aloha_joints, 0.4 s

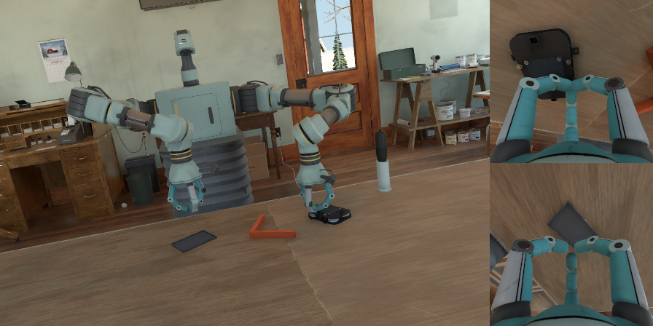R joints 107 18 -117 100 -99 79 -82, 481 -62 859, 0 0 -100, 71 -70 0, 12, tips 0 -14 133, 12 7 133, -12 7 133. L joints 83 52 -96 99 -125 95 -17, 495 301 789, 0 0 -100, 80 -61 0, 0, tips 0 8 133, 7 -4 133, -7 -4 133. Torso joints 289. Base. Camera 1581 8 1247, -97 9 -24, 13 98 -15
[1.455, 0.903, -1.676, 1.736, -2.177, 1.659, -0.305, 0.00, 0.000, 0.008, 0.133, 0.007, -0.004, 0.133, -0.007, -0.004, 0.133, 1.862, 0.316, -2.040, 1.750, -1.735, 1.371, -1.433, 0.08, 0.000, -0.014, 0.133, 0.012, 0.007, 0.133, -0.012, 0.007, 0.133, 0.289, 0.000, 0.000, 0.000]

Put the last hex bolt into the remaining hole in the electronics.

[1.447, 0.903, -1.676, 1.737, -2.180, 1.652, -0.301, 0.00, 0.000, 0.006, 0.131, 0.003, -0.002, 0.131, -0.003, -0.002, 0.131, 1.861, 0.316, -2.040, 1.750, -1.735, 1.371, -1.433, 0.08, 0.000, -0.014, 0.133, 0.011, 0.007, 0.132, -0.012, 0.007, 0.133, 0.289, 0.000, 0.000, 0.000]
